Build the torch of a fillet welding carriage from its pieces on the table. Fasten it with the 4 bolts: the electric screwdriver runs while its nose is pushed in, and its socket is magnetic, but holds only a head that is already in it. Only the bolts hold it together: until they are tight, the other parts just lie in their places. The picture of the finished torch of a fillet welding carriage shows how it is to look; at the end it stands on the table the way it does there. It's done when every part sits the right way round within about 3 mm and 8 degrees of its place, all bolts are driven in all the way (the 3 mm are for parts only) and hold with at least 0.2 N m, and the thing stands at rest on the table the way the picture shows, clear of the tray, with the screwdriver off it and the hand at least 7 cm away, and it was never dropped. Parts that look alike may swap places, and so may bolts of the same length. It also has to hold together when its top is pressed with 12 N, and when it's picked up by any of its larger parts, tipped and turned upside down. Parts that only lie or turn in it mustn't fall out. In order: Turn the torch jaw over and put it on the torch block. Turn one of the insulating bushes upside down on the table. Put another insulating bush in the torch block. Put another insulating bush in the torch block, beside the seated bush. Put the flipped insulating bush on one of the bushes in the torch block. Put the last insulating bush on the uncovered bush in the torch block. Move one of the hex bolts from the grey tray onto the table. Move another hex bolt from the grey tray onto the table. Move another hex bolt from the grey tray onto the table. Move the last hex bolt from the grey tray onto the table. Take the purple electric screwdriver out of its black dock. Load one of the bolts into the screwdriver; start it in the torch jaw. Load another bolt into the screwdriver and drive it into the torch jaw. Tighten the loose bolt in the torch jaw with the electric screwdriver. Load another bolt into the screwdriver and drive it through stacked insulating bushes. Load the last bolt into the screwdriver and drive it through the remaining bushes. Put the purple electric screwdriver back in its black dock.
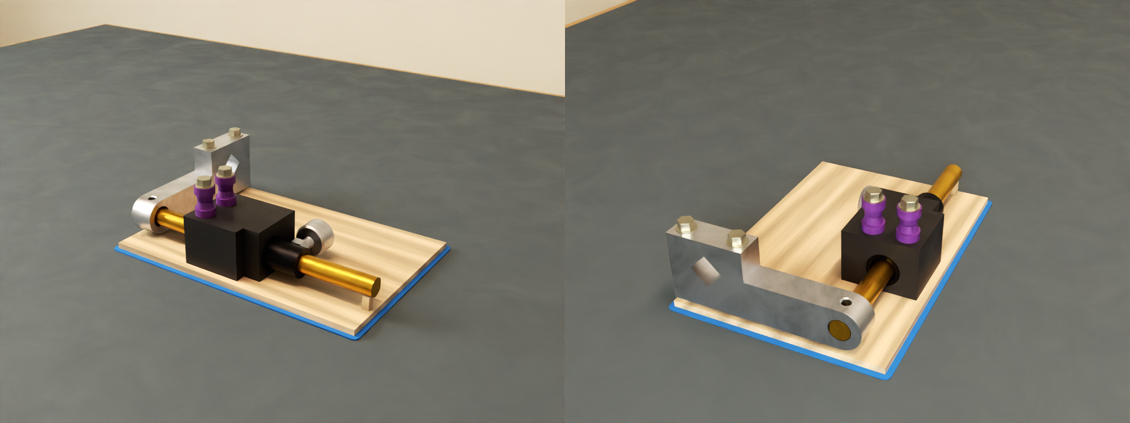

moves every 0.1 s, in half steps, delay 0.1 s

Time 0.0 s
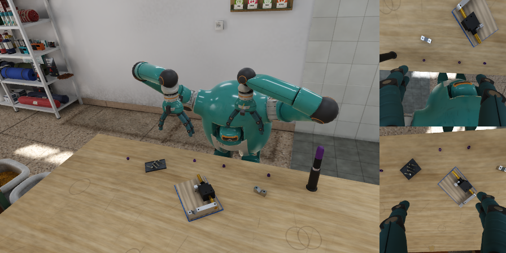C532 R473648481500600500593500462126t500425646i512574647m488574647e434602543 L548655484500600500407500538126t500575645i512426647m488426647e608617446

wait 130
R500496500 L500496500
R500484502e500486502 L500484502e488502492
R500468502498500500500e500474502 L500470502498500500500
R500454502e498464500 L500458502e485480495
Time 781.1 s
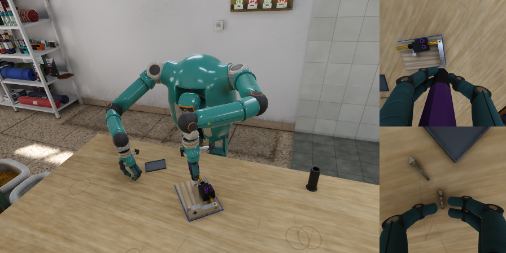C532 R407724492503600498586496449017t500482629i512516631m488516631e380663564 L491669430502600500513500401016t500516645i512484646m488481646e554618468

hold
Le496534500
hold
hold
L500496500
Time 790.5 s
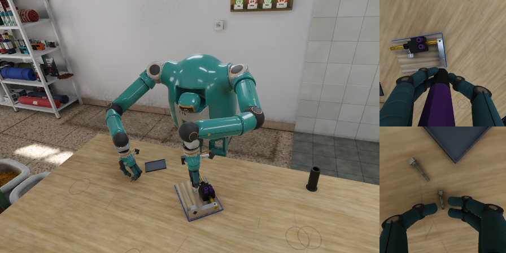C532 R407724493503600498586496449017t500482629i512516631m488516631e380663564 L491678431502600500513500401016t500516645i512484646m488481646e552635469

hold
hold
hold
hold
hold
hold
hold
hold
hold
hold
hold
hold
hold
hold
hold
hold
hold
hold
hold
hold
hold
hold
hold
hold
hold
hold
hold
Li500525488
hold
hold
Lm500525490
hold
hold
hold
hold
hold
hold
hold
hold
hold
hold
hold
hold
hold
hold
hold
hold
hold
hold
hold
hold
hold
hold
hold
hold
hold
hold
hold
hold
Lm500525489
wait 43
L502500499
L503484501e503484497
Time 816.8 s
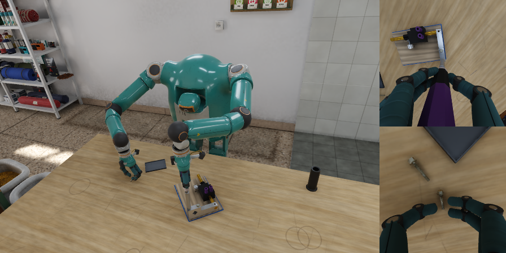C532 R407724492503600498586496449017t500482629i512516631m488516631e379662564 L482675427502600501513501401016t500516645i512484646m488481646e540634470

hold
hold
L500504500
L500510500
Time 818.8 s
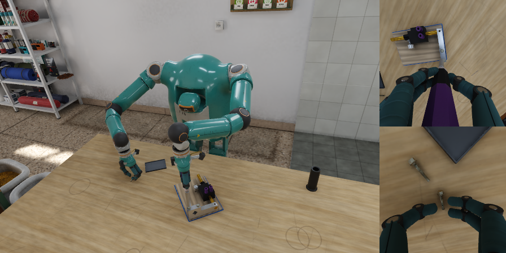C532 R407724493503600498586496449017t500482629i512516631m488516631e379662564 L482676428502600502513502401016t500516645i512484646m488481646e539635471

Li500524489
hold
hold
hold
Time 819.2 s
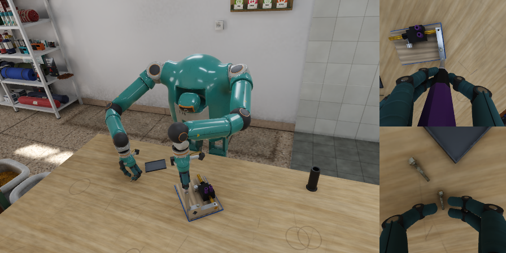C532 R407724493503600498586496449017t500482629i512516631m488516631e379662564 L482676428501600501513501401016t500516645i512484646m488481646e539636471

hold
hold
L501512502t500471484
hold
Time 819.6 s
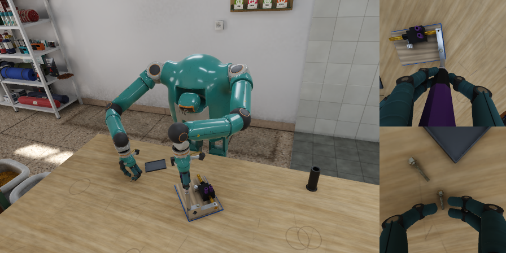C532 R407724492503600498586496449017t500482629i512516631m488516631e379662564 L482676427501600501513501401016t500516645i512485646m488481646e539636471

hold
hold
L500506500
L501508502
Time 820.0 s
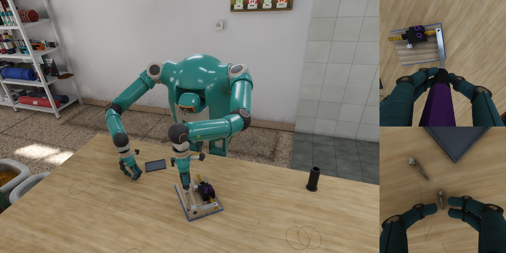C532 R407724492503600498586496449017t500482629i512516631m488516631e379662564 L482677427501600501513501401016t500516645i512485646m488481646e539636471

L501510502
hold
L500510500
hold
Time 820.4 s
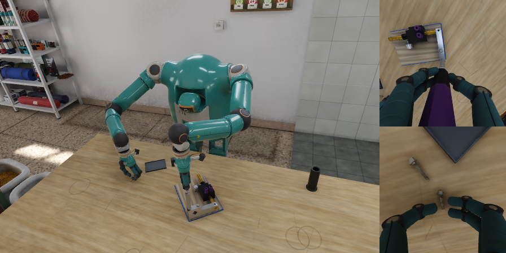C532 R407724492503600498586496449017t500482629i512516631m488516631e379662564 L482677427501600501513501401016t500516645i512485646m488481646e539636471

L501510502
L501512502
hold
hold
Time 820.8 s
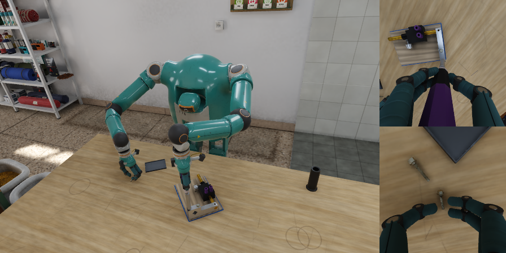C532 R407724492503600498586496449017t500482629i512516631m488516631e379662564 L482678427501600501513501401016t500516645i512485646m488481646e539636471

L500510500
hold
L500510500
L501510502
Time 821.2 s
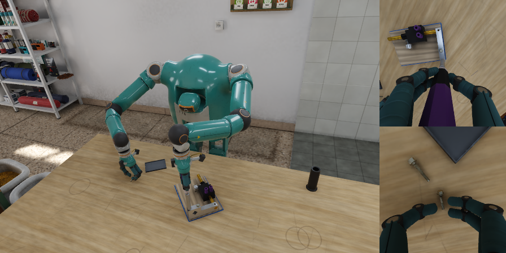C532 R407724493503600498586496449017t500482629i512516631m488516631e379662564 L482678427501600501513501401016t500516645i512485646m488481646e539636471

L501512502
hold
hold
hold
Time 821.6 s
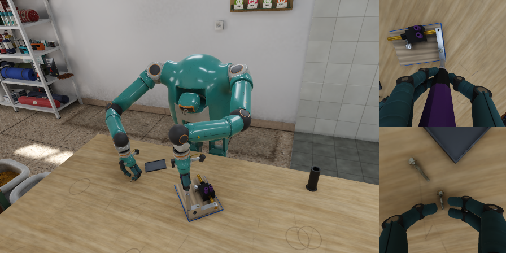C532 R407724492503600498586496449017t500482629i512516631m488516631e379662564 L482678427501600501513501401016t500516645i512485646m488481646e539637471

L500510500
hold
hold
L501510502
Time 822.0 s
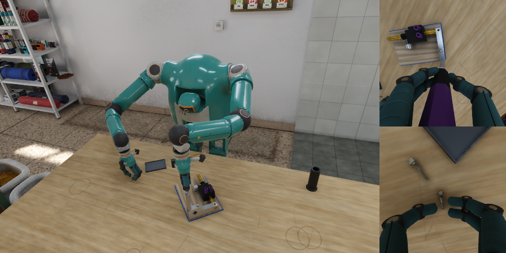C532 R407724493503600498586496449017t500482629i512516631m488516631e379662564 L482678427501600501513501401016t500516645i512485646m488481646e539637471

hold
hold
Le492522506
hold
hold
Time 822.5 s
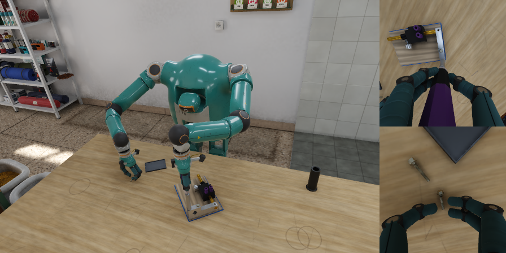C532 R407724493503600498586496449017t500482629i512516631m488516631e379662564 L482679427501600501513501401016t500517645i512485646m488481646e539638471

L500506500
L500502500
L498502501e503492497
L498502501
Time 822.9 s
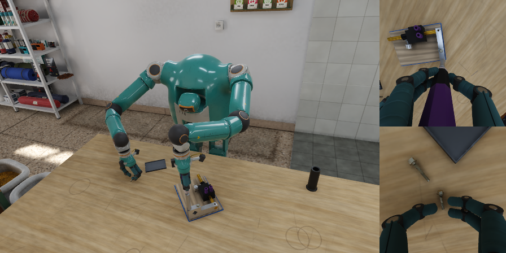C532 R407724492503600498586496449017t500482629i512516631m488516631e379662564 L482678427502600501513501401016t500517645i512485646m488481646e538639471

hold
hold
L500508500
L500512500
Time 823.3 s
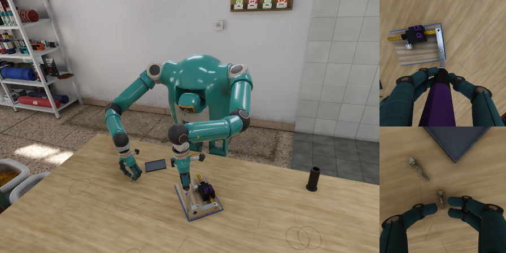C532 R407724492503600498586496449017t500482629i512516631m488516631e379662564 L482678427502600501513501401016t500516645i512485646m488481646e539637471

L501514502
L501514502
hold
hold
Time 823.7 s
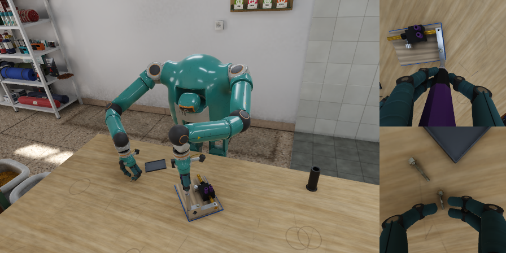C532 R407724492503600498586496449017t500482629i512516631m488516631e379662564 L482679427501600501513501401016t500517645i512485646m488481646e539638471

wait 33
Lm500524490
hold
hold
hold
hold
hold
hold
hold
hold
hold
hold
hold
hold
hold
hold
hold
hold
hold
hold
hold
hold
hold
hold
hold
hold
hold
hold
hold
hold
hold
hold
hold
hold
L501506502
L501492502e504488498
L503478501e507474495
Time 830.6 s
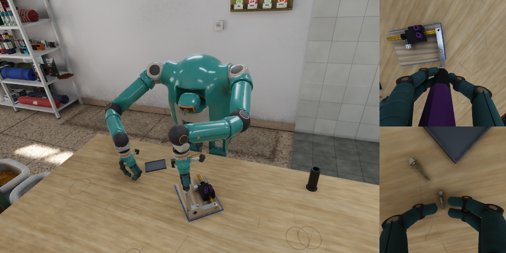C532 R407724492503600498586496449017t500482629i512516631m488516631e379662564 L482678428502600501513501401016t500517645i512485646m488481646e539637471

L510466502t500470483e514468492
L519456505i500524489e525464492
L535468512e544474492
L543488515e554486495
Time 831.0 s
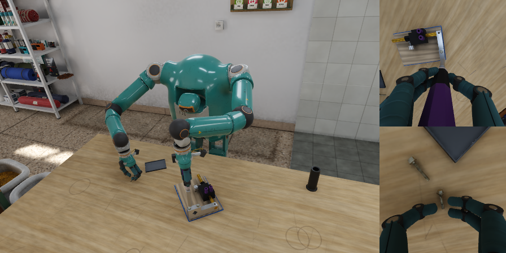C532 R407724492503600497586496449017t500482629i512516631m488516631e379662564 L484672428502600501513501401016t500516645i512484646m488481646e542632469

L535508512
L520516507e526500500
L508520503
L502514499502500499500
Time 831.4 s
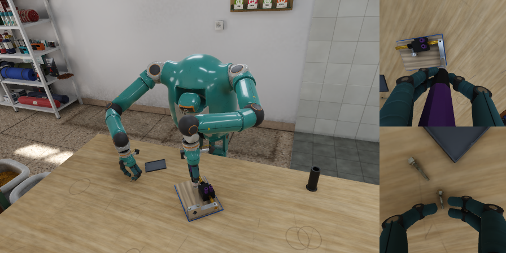C532 R407724492503600498586496449017t500482629i512516631m488516631e379662564 L492672430502600501513501401016t500516645i512484646m488481646e552631469

hold
L500502500
hold
hold
hold
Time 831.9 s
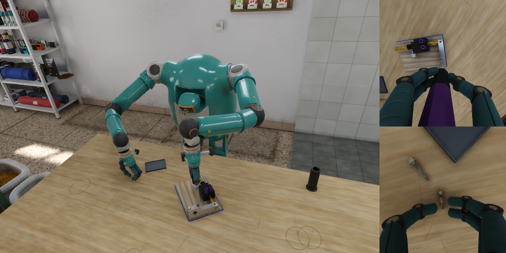C532 R407724492503600498586496449017t500482629i512516631m488516631e379662564 L492674430502600502513502401016t500516645i512484646m488481646e552631469

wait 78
Lm500525489
hold
hold
hold
hold
hold
hold
hold
hold
hold
hold
hold
hold
hold
hold
hold
hold
hold
hold
hold
hold
hold
hold
hold
hold
hold
hold
L500500500
L497502499
L497502499
hold
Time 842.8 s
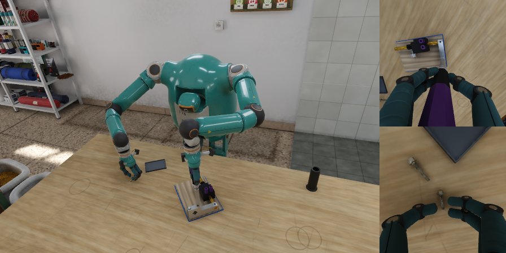C532 R407724492503600498586496449017t500482629i512516631m488516631e379662564 L492675430502600502513502401016t500516645i512484646m488481646e552631469

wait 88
L500500500
hold
L498500501
hold
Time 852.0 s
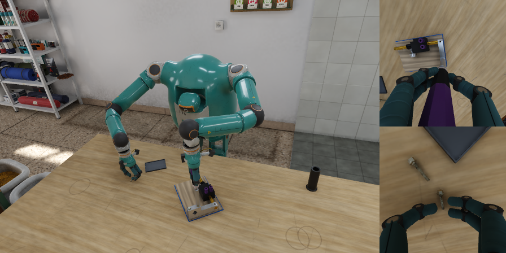C532 R407724492503600498586496449017t500482629i512516631m488516631e379662564 L491675430502600502513502401016t500516645i512484646m488481646e552632469

hold
L500500500
hold
hold
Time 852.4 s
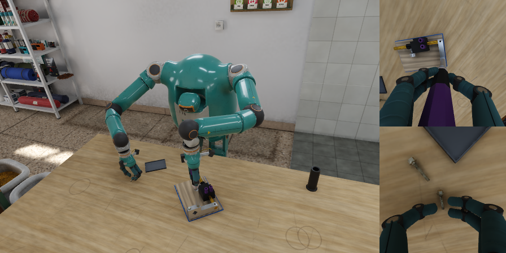C532 R407724492503600498586496449017t500482629i512516631m488516631e379662564 L491675430502600502513502401016t500516645i512484646m488481646e552632469

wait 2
L500500500
hold
L500500500
hold
L500500500
hold
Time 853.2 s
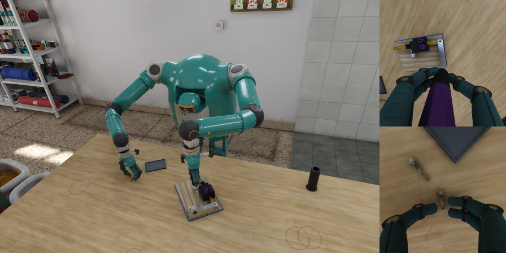C532 R407724492503600498586496449017t500482629i512516631m488516631e379662564 L491676430502600502513502401016t500516645i512484646m488481646e552632469

hold
L501500502
hold
hold
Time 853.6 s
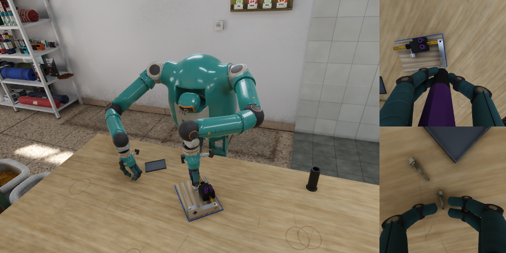C532 R407724492503600498586496449017t500482629i512516631m488516631e379662564 L491676430502600502513502401016t500516645i512484646m488481646e552632469

hold
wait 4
Le490528502
hold
hold
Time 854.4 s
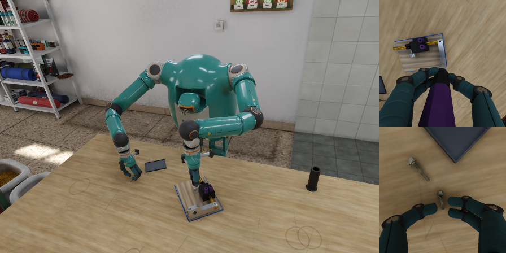C532 R407725493503600498586496449017t500482629i512516631m488516631e379663564 L491676430502600502513502401016t500516645i512484646m488481646e551636469

R499498498
L500500500
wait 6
R500500500 L500506500
L500512500
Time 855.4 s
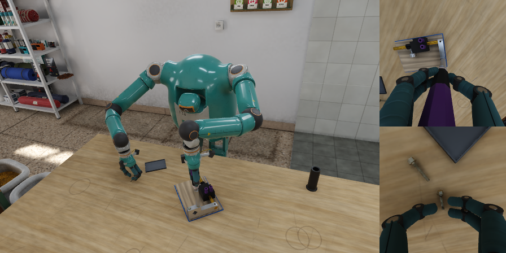C532 R407724492503600498586496449017t500482629i512516631m488516631e379662564 L491676430502600502513502401016t500516645i512484646m488481646e551636469

L500514500
L500514500
hold
hold
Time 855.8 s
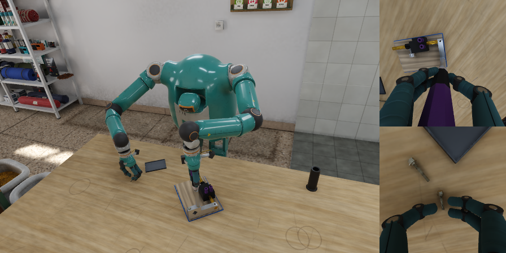C532 R407725493503600498586496449017t500482629i512516631m488516631e379663564 L491678430502600502513502401016t500516645i512485646m488481646e551637469

hold
hold
L500506500
hold
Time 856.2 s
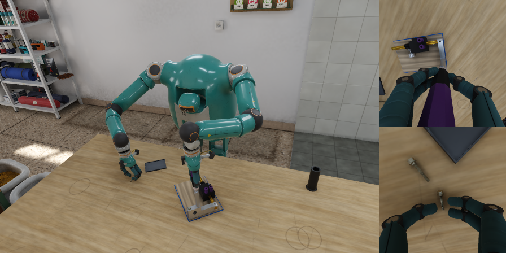C532 R407724493503600498586496449017t500482629i512516631m488516631e379663564 L491678430502600502513502401016t500516645i512484646m488481646e551637469

hold
hold
hold
hold
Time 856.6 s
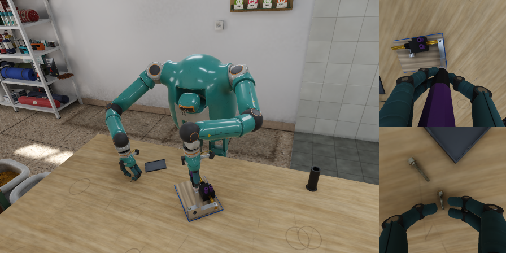C532 R407724492503600498586496449017t500482629i512516631m488516631e379663564 L491678430502600502513502401016t500516645i512484646m488481646e551637469

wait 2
L498508501
hold
R500500500 L501508502
L501508502
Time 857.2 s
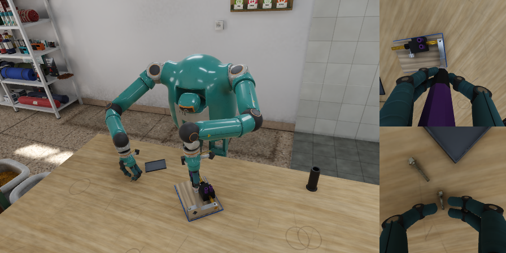C532 R407724492503600498586496449017t500482629i512516631m488516631e379663564 L491678430502600502513502401016t500516645i512484646m488481646e551637469

hold
L500510500
hold
hold
hold
L500510500
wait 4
Le495518504
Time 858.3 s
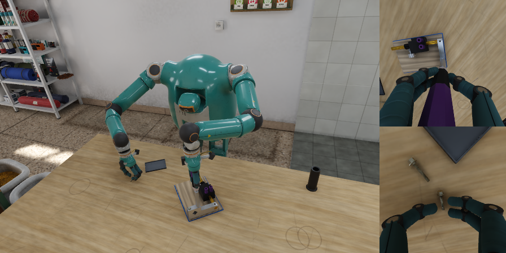C532 R407724493503600498586496449017t500482629i512516631m488516631e379663564 L491678430502600502513502401016t500516644i512484646m488481646e551637469

hold
hold
hold
hold
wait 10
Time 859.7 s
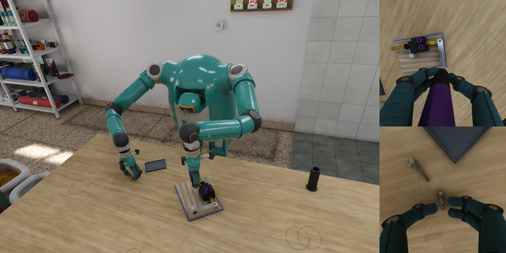C532 R407724493503600498586496449017t500482629i512516631m488516631e379663564 L491678430502600502513502401016t500516644i512484646m488481646e550639470

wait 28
L501508502
L501504502e506494500
L500500500
L500496500e506486498
L501492502
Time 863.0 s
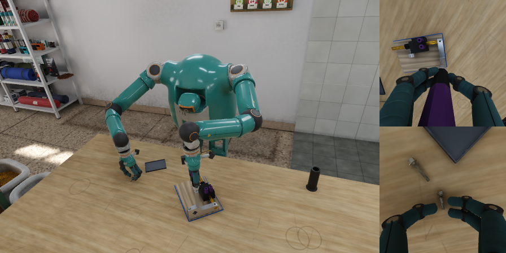C532 R407724492503600498586496449017t500482629i512516631m488516631e379662564 L491678430502600502513502401016t500516645i512484646m488481646e550637470

L500484500e503480497
L498476501
L499476503e501474497
L499484503
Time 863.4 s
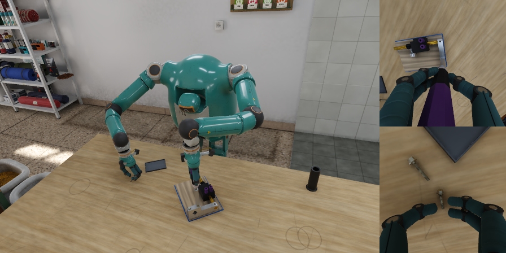C532 R407724492503600497586496449017t500482629i512516631m488516631e379662564 L491674430502600502513502401016t500516645i512484646m488481646e551634469

L501486497e504480498
L502492499
L502494499e504486498
hold
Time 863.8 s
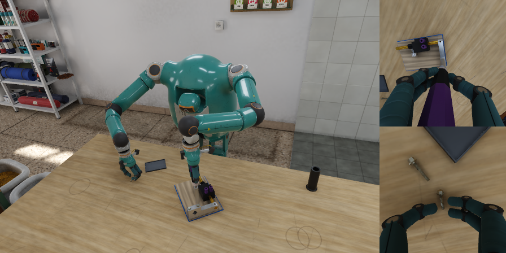C532 R407724492503600498586496449017t500482629i512516631m488516631e379662564 L491672430502600502513502401016t500516645i512484646m488481646e552629468

hold
hold
hold
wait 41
R500502500500498500500
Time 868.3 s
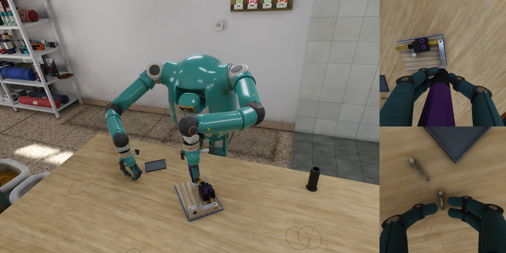C532 R407724492503600498586496449017t500482629i512516631m488516631e379663564 L491672430502600502513502401016t500516645i512484646m488481646e552629468

R497506499500494500500
R497508497500490500500
R497510497500488500500
R498510496500490500500
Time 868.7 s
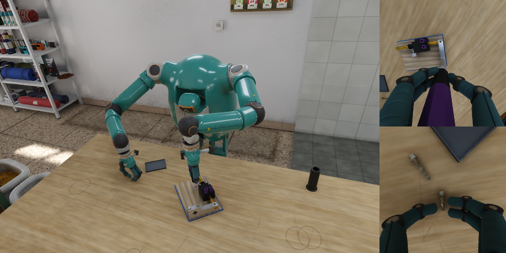C532 R406726492503600498589496455017t500482629i512516631m488516631e379663563 L491672430502600502513502401016t500516645i512484646m488481646e552629468

R499510498
R500510500
R501510502
R500506500
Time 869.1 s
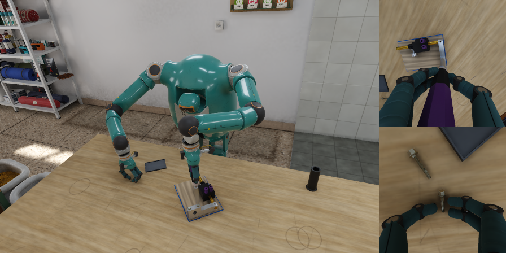C532 R406728492503600498590496457017t500482629i512516631m488516631e380663563 L491672430502600502513502401016t500516645i512484646m488481646e552629468

R498504501
R500504500
R501506502
R500500500
Rt500500501
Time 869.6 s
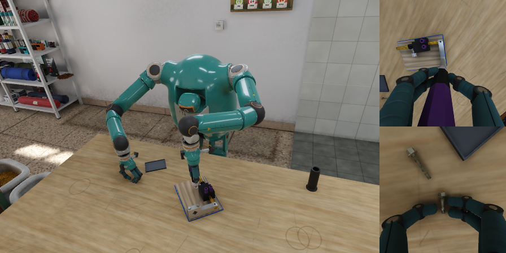C532 R406729492503600498590496457017t500482629i512516631m488516631e380664563 L491672430502600502513502401016t500516645i512484646m488481646e552628468

hold
hold
hold
hold
hold
hold
hold
Rt500499501
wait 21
R501502502
Rt500505501i500495500m500495500
Rt500505500
Ri500495500m500495500
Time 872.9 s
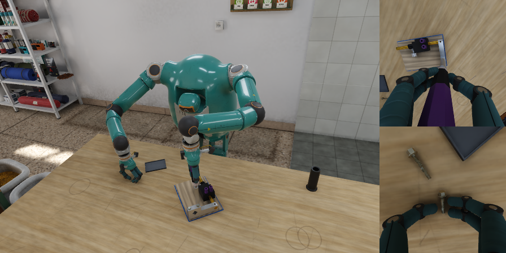C532 R406728492503600498590496457016t500483630i512516631m488516631e380663563 L491672430502600502513502401016t500516645i512484646m488481646e552629468

R502502499t500504500i500495500m500495500
Ri500495500m500495500
Rt500503500i500495500m500495500
Rt500504500i500495500m500495500
